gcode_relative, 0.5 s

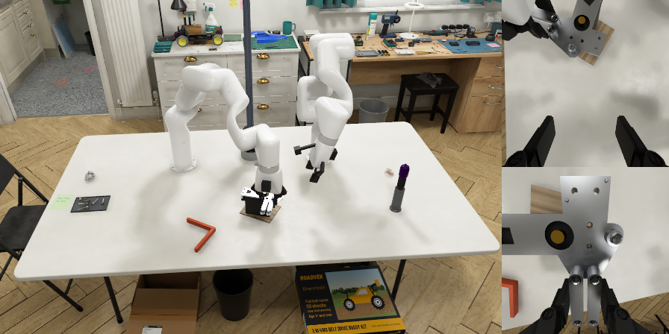R 515 38 894, 1 0 -100, 30 95 0, 39. L 431 217 955, 0 -29 -96, -100 0 0, 80. Camera 1769 -90 1938, -82 4 -58, 6 100 -2

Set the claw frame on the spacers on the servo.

T1 G91 G1 X0.0 Y0.0 Z0.0 A0.0 B0.0 C0.0 S52.0
